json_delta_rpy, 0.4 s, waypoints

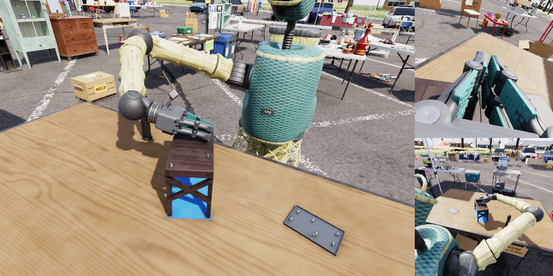R 717 -84 231, -29 93 -22, 96 30 0, 6. Base. Camera 1244 162 564, -77 -36 -53, -45 89 5

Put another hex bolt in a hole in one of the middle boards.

{"arm": {"position": {"x": 0.0, "y": 0.0, "z": -2.0}, "rotation": {"roll": -0.3, "pitch": -0.4, "yaw": -0.1}, "grip": 0.00}}
